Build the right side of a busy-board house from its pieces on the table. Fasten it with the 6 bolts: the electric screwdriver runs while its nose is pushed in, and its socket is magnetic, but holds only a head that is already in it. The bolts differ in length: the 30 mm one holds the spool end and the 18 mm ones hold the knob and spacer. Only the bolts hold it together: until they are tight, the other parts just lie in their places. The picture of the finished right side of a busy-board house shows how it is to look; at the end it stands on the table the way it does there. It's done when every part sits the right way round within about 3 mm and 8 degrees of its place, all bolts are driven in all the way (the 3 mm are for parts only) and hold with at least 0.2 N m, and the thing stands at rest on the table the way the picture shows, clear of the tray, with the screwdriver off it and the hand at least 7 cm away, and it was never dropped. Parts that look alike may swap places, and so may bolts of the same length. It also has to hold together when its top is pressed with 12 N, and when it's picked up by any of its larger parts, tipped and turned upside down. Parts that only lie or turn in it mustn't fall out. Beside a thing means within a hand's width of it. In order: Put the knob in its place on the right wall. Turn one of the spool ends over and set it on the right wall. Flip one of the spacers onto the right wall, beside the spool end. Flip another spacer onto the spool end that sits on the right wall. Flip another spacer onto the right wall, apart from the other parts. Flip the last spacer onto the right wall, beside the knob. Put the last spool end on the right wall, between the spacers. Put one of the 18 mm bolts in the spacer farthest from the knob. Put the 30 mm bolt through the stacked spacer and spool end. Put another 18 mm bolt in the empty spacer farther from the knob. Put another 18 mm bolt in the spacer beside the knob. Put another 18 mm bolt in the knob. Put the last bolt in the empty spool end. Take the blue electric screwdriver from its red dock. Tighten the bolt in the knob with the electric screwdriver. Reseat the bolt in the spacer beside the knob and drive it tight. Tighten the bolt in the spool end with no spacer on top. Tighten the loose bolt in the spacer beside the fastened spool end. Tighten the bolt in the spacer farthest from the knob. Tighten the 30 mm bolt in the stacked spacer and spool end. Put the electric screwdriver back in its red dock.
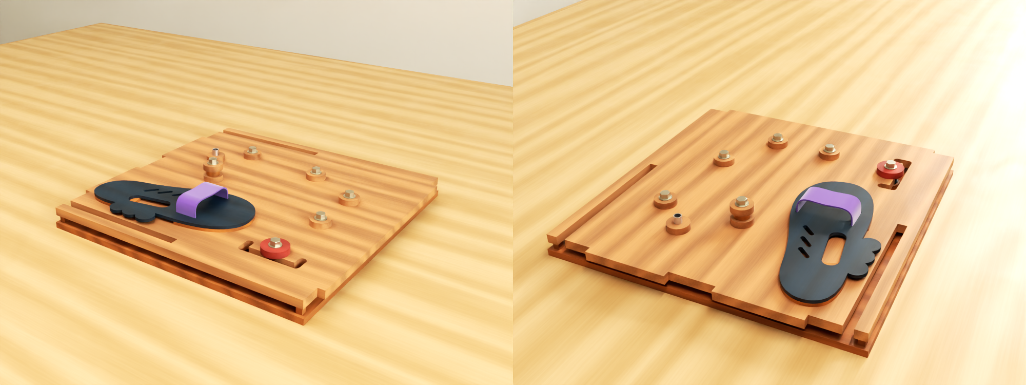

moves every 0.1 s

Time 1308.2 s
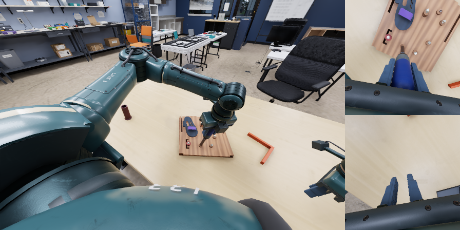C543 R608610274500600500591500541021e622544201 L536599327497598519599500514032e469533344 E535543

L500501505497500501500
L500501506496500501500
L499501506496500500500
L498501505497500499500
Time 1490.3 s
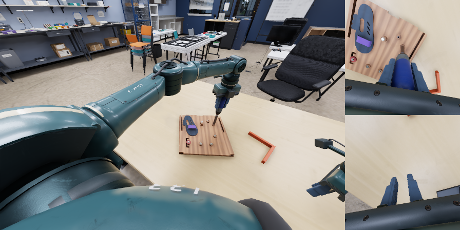C543 R608607274500600500591500541021e622543201 L562597368501600500599499515032e494540334 E535543

L500507500
hold
hold
hold
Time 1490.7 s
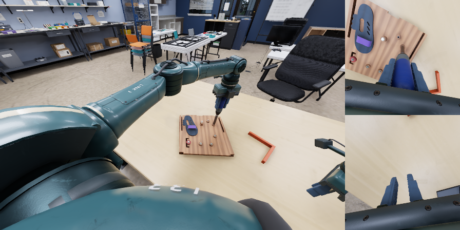C543 R608607274500600500591500541021e622543201 L562597368501600500599499515032e495540334 E535543

L499507500
hold
hold
L500507500
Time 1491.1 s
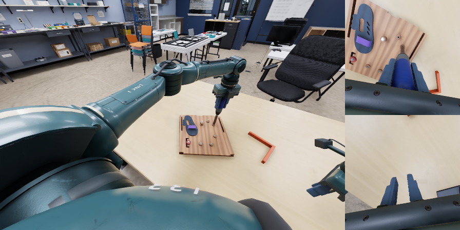C543 R608607274500600500591500541021e622543201 L562597368501600500599499515032e494540334 E535543

hold
hold
L499507500
hold
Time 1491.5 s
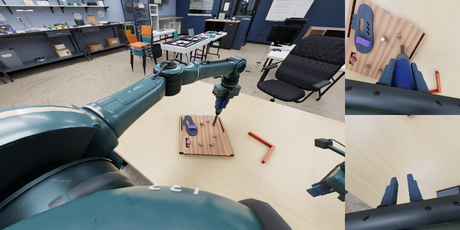C543 R608607274500600500591500541021e622543201 L562598368501600500599499515032e495540334 E535543

L500507500
L500508500
hold
hold
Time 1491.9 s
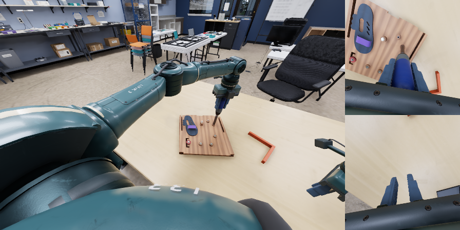C543 R608607274500600500591500541021e622543201 L562598368501600500599499515032e495540334 E535543

hold
hold
hold
hold
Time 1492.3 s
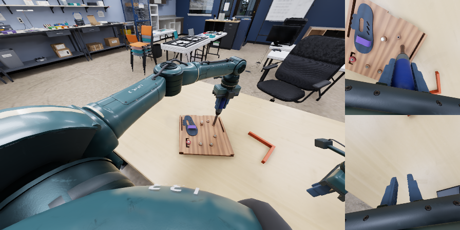C543 R608607274500600500591500541021e622543201 L562598368501600500599499516032e495541334 E535543

hold
hold
hold
hold
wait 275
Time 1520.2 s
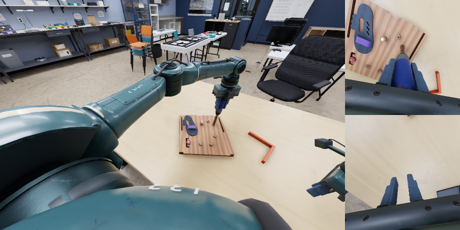C543 R608607274500600500591500541021e622543201 L562598368501600500599499515032e495541334 E535543

hold
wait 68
L499504500
L500496500
L496486501499499500500
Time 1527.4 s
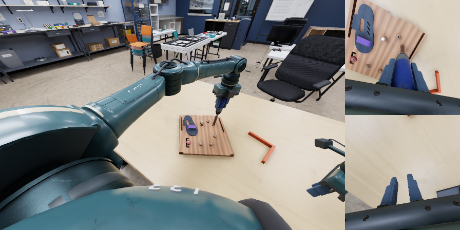C543 R608607274500600500591500541021e622543201 L562597368501600500599499515032e494540334 E535543

L487476503498496500500
L477470507497492500500e480483510
Re500500499 L473480509495488500500
L471492510494486500500e475496511
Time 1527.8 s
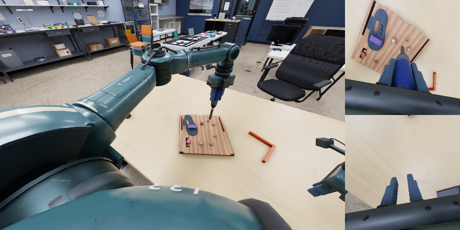C543 R608606274500600500591500541021e622543201 L554587370501600495597500526032e487534338 E535543

Re500497500 L471497510495487500500
R499502499500500500500 L474501509496491500500
R500500500 L483500507498495500500
L489504503
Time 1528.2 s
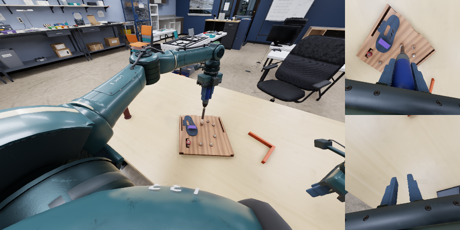C543 R608607274500600500591500541021e622543201 L543588375502599490592502540032e477535342 E535543

L496502502
L499501501
hold
hold
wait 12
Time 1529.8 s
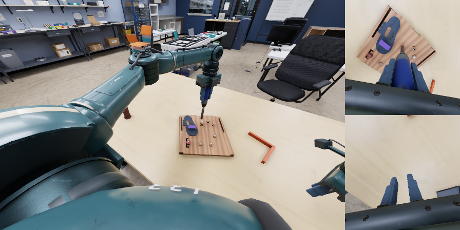C543 R608607274500600500591500541021e622543201 L542589375502599490592502539032e476535342 E535543

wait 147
L501500498
L502502495
L502503495
L502503496
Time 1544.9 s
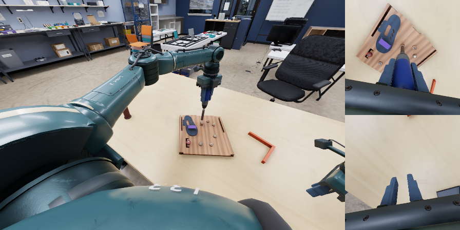C543 R608607274500600500591500541021e622543201 L543590374502599490592502539032e476536343 E535543

L501502497
L500502498
L500501500
L500501500
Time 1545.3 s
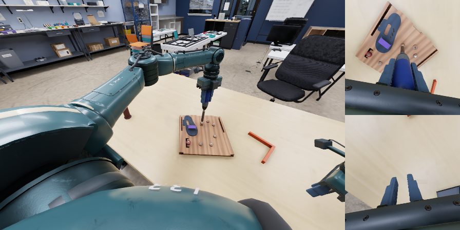C543 R608607274500600500591500541021e622543201 L543591373502599490592502539032e476536343 E535543

L500501499
L500501499
L500501500
L500502500
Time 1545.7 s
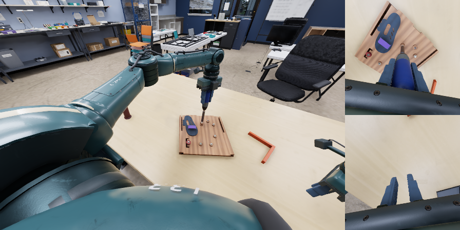C543 R608607274500600500591500541021e622543201 L543592373502599490592502539032e476537343 E535543

L500504499499500500500
L500505499
hold
L500505499
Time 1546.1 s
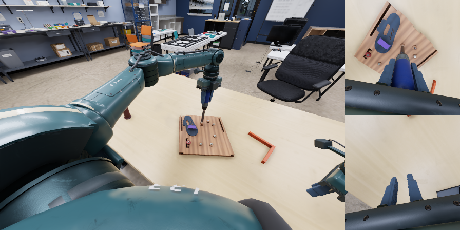C543 R608607274500600500591500541021e622543201 L543592373502599490592502540032e476537343 E535543

L500505498
hold
hold
L498505499
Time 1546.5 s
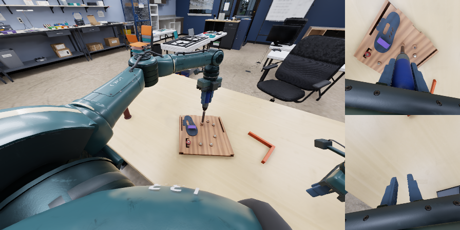C543 R608608274500600500591500541021e622543201 L543593373503599490592501539032e476537343 E535543

hold
hold
hold
hold
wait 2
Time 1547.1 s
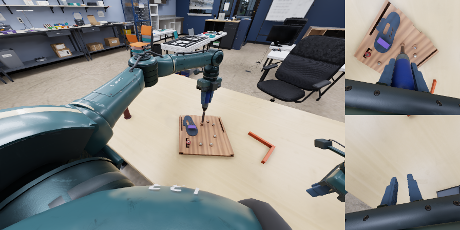C543 R608607274500600500591500541021e622543201 L543593373503599489592501539032e476538343 E535543

hold
hold
hold
hold
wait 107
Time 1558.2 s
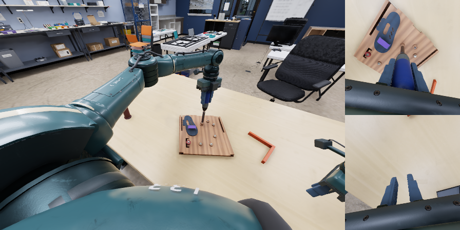C543 R608607274500600500591500541021e622543201 L543593373503599489592501539032e476538343 E535543

hold
hold
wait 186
L498503500
L498502500
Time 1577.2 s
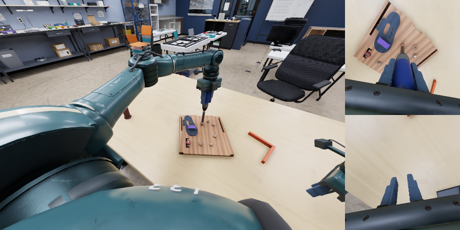C543 R608607274500600500591500541021e622543201 L543593373503599489592501539032e475538343 E535543

L499501500
L499501499501500501500
L499501497502500501500
L499500496503500501500
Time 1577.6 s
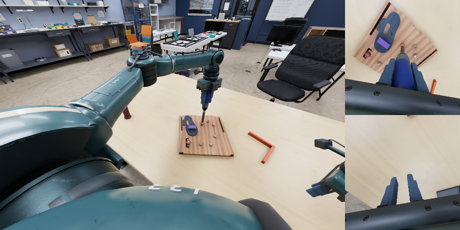C543 R608607274500600500591500541021e622543201 L543592372503600491592501540032e474537343 E535543

L500500495504500502500
L501500494504500502500
L501499494503500502500
L500499495503500501500
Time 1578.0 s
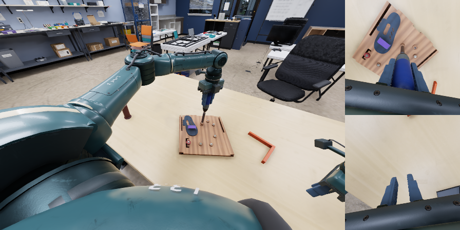C543 R608607274500600500591500541021e622543200 L543593370501600498592500540032e473536343 E535543

L500498496502500501500
L500498497
L500498498500500501500
hold
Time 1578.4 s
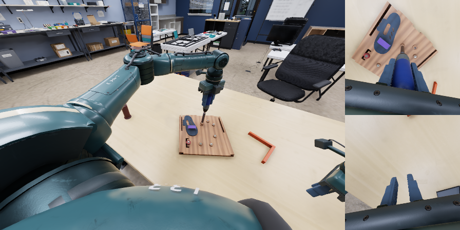C543 R608607274500600500591500541021e622543200 L543593369501600500592499540032e472536344 E535543

hold
hold
hold
hold
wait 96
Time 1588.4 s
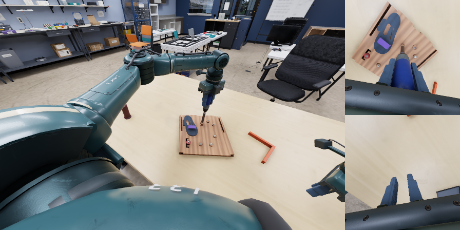C543 R608607274500600500591500541021e622543200 L543593369501600500592499540032e472536344 E535543

hold
hold
hold
hold
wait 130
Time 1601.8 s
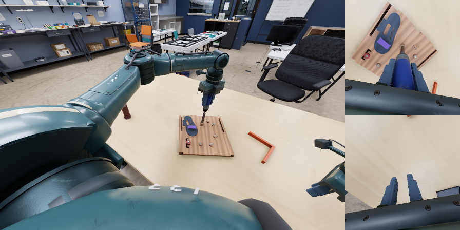C543 R608607274500600500591500541021e622543200 L543593369501600500592499540032e472536343 E535543

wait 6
L500500499
L499502499
L499503499
L499504500
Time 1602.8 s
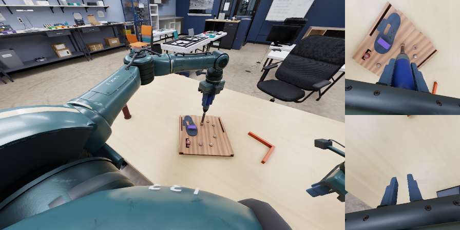C543 R608607274500600500591500541021e622543201 L543593369501600500592499540032e472536344 E535543

L499505500
L500506500
L500506500500500500500
L499506500
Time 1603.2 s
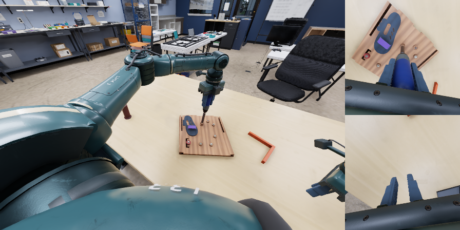C543 R608607274500600500591500541021e622543201 L544593369501600500592500540032e473536344 E535543

hold
L500506500
hold
L500506500
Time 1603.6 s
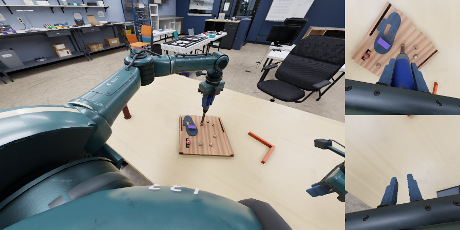C543 R608607274500600500591500541021e622543201 L543594369501600500592499540032e473536344 E535543

L500506501
hold
hold
L500506500
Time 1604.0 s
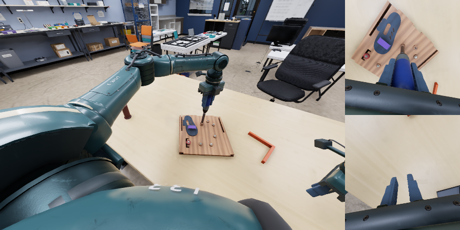C543 R608607274500600500591500541021e622543201 L544594369501600500592500540032e473537344 E535543

hold
hold
L500506501
hold
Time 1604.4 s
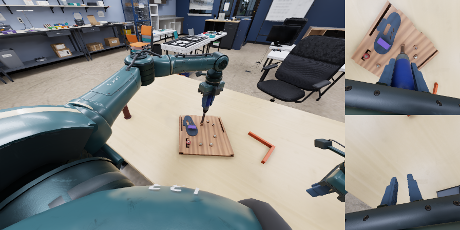C543 R608607274500600500591500541021e622543201 L544594369501600500592500540032e473537344 E535543

hold
L500506500
hold
hold
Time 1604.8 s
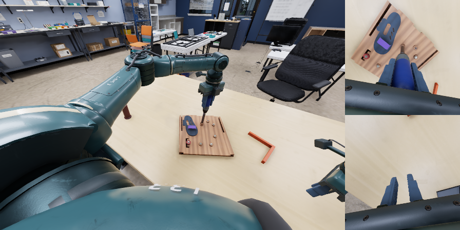C543 R608607274500600500591500541021e622543201 L544594369500600500592500540032e473537344 E535543

L500506501
hold
L500506500
hold
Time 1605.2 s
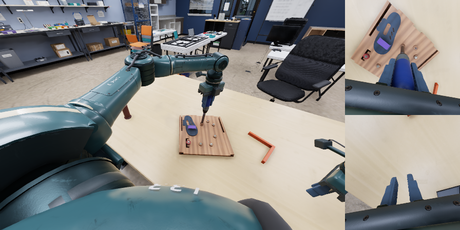C543 R608607274500600500591500541021e622543201 L544595369500600500592500540032e473537344 E535543

L499506500
hold
L500507500
hold
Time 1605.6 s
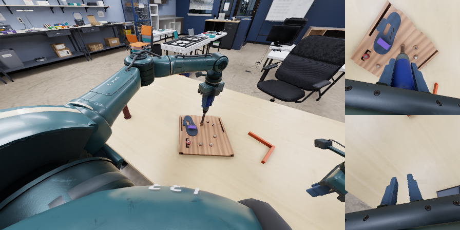C543 R608607274500600500591500541021e622543201 L544595369501600500592499540032e473537344 E535543

hold
hold
L500507500
hold
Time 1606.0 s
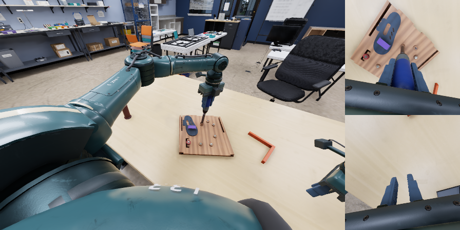C543 R608607274500600500591500541021e622543201 L544595369501600500592499540032e473537344 E535543

hold
L500506501
hold
hold
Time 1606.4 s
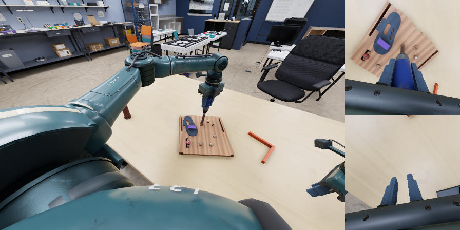C543 R608607274500600500591500541021e622543201 L544595369500600500592500540032e473537344 E535543

hold
L500507500
hold
hold
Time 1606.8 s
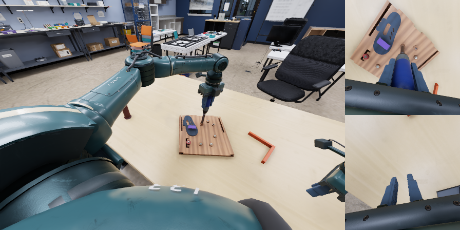C543 R608607274500600500591500541021e622543201 L544595369500600500592500540032e473537344 E535543

hold
hold
hold
hold
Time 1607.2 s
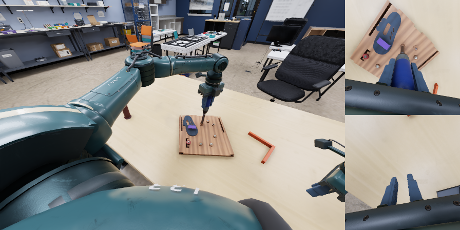C543 R608607274500600500591500541021e622543201 L544595369500600500592500540032e473537344 E535543

hold
L499506501
hold
hold
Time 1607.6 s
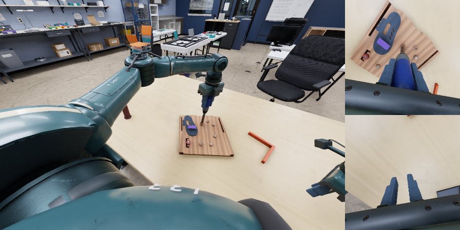C543 R608607274500600500591500541021e622543201 L543595369501600500592499540032e473537344 E535543

hold
hold
hold
hold
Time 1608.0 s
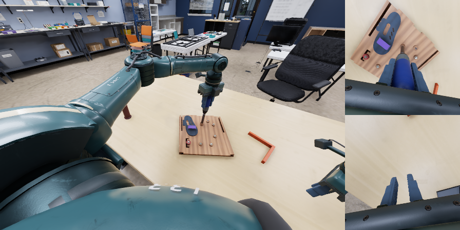C543 R608607274500600500591500541021e622543201 L543595369501600500592499540032e473537344 E535543

hold
hold
hold
hold
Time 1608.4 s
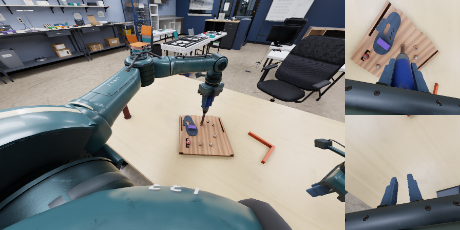C543 R608607274500600500591500541021e622543201 L543595369501600500592499540032e473537344 E535543

hold
hold
hold
hold
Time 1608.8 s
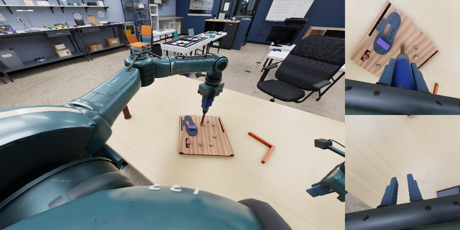C543 R608607274500600500591500541021e622543201 L543595369501600500592499540032e473537344 E535543

hold
hold
hold
hold
